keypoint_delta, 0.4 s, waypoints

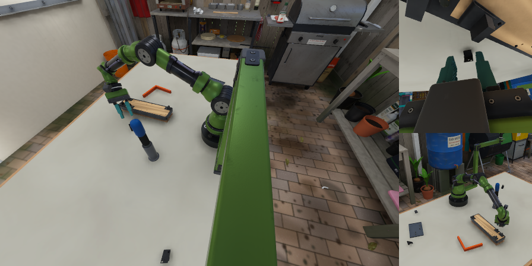R -379 485 504, 25 82 -51, 89 0 45, 34. Camera 540, 0 78 62, 100 0 0

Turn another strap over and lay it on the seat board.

R512546478521464462520465464
